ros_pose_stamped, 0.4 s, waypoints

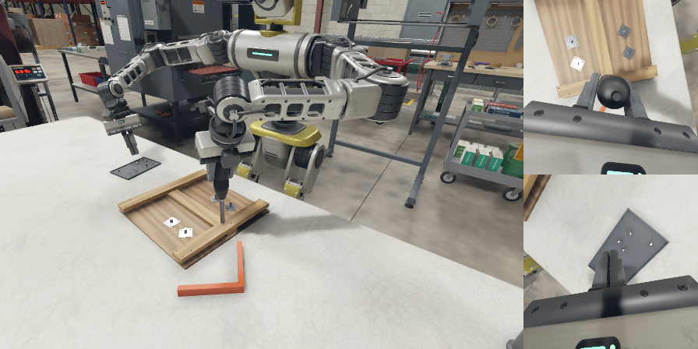R 393 -334 74, -1 32 -95, 81 -55 -19, 2. L 458 138 177, -21 -36 -91, -87 50 0, 36. Base. Camera 857 521 481, -73 -49 -48, -58 82 4
right_pose: {position: {x: 0.3926, y: -0.3345, z: 0.0741}, orientation: {x: -0.877, y: -0.452, z: -0.071, w: 0.147}}
right_gripper: {position: 0.0016}
left_pose: {position: {x: 0.4576, y: 0.1376, z: 0.1774}, orientation: {x: 0.490, y: -0.845, z: 0.107, w: 0.188}}
left_gripper: {position: 0.0358}
base: {forward: 0.0000, left: 0.0000, turn_left: 0.000}

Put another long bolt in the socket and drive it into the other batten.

right_pose: {position: {x: 0.4046, y: -0.3288, z: 0.0881}, orientation: {x: -0.951, y: -0.170, z: -0.042, w: 0.256}}
right_gripper: {position: 0.0003}
left_pose: {position: {x: 0.4578, y: 0.1377, z: 0.1721}, orientation: {x: 0.490, y: -0.844, z: 0.109, w: 0.187}}
left_gripper: {position: 0.0258}
base: {forward: -0.0005, left: -0.0001, turn_left: 0.000}
